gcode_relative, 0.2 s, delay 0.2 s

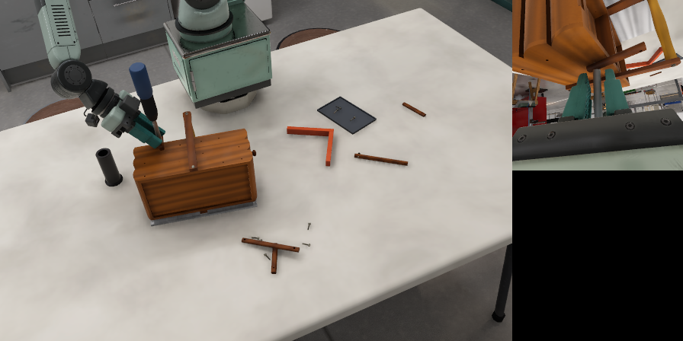R 329 -271 187, 32 60 -73, -88 48 0, 22. Camera 1240 -337 920, -67 22 -70, 39 92 -8

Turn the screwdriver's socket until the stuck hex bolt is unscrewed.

G91 G1 X-0.4 Y0.6 Z0.1 A0.2 B-0.4 C-7.0 S22.3
